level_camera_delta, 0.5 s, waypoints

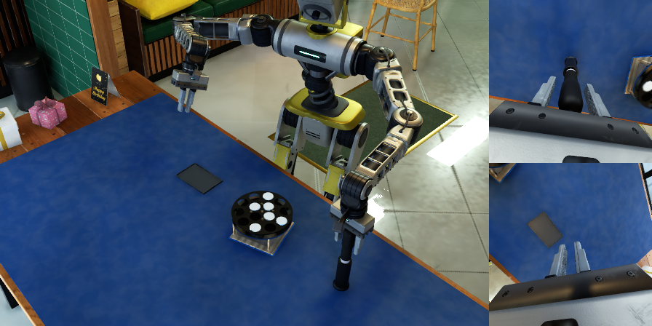R -211 995 1498, -24 91 -35, -86 -37 -36, 16. L 270 1098 990, 1 100 0, -67 1 74, 56. Base. Camera 1280, -1 64 77, 100 1 0

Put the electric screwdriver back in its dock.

R500500500 L499489500500500500500 B500500500
